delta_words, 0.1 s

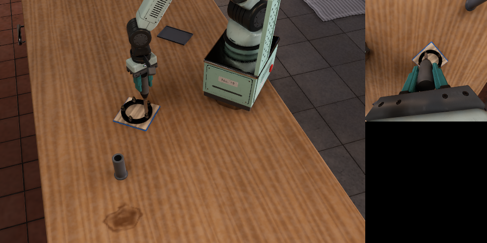R -135 977 1037, 0 100 0, -80 0 -60, 34. Camera 1928, 0 75 66, 100 0 0

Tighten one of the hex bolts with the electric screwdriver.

R right 0 tipaway 0 close 34
